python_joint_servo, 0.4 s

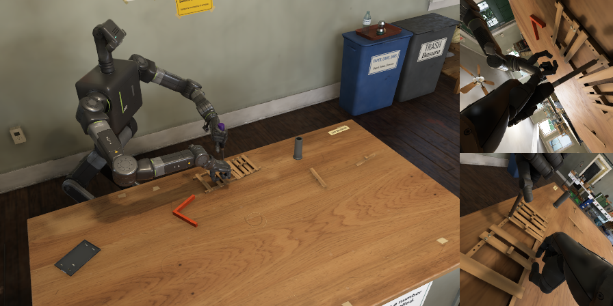R joints 64 40 -74 85 72 -48 -6, 552 -139 801, 0 0 -100, 67 74 0, 3, tips 17 34 106, 18 60 108, 7 44 74, -10 40 66, -21 39 60. L joints 50 31 -62 103 -150 27 122, 573 -4 930, 95 -16 -27, 18 98 6, 0, tips 65 -96 79, 21 -30 75, 5 -27 63, -11 -25 60, -29 -45 74. Torso joints 278. Base. Camera 1007 -1483 2001, -23 77 -59, 97 26 -5
right.servo_j([1.112, 0.691, -1.285, 1.481, 1.253, -0.840, -0.110])
right.gripper.move(0.003)
right.move_thumb(0.017, 0.034, 0.106)
right.move_index(0.018, 0.060, 0.108)
right.move_middle(0.007, 0.044, 0.074)
right.move_ring(-0.010, 0.040, 0.066)
right.move_little(-0.021, 0.039, 0.060)
left.servo_j([0.875, 0.548, -1.077, 1.797, -2.613, 0.469, 2.138])
left.gripper.move(0.000)
left.move_thumb(0.065, -0.096, 0.079)
left.move_index(0.021, -0.030, 0.075)
left.move_middle(0.005, -0.027, 0.063)
left.move_ring(-0.011, -0.025, 0.060)
left.move_little(-0.029, -0.045, 0.074)
torso.move(0.278)
base.move(0.000, 0.000, 0.000)

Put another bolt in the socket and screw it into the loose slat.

right.gripper.move(0.004)
right.move_thumb(0.018, 0.033, 0.106)
right.move_little(-0.021, 0.039, 0.059)
left.servo_j([0.863, 0.543, -1.071, 1.808, -2.625, 0.481, 2.142])
left.move_thumb(0.064, -0.096, 0.080)
left.move_index(0.021, -0.030, 0.072)
left.move_middle(0.005, -0.029, 0.062)
left.move_ring(-0.011, -0.027, 0.058)
